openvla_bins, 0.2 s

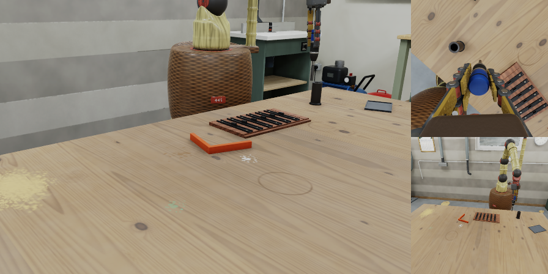R 397 -347 1474, 5 95 32, 0 32 -95, 31. Base. Camera 389, 2 -95 -32

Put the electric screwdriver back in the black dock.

143 119 155 128 92 117 0 128 128 128
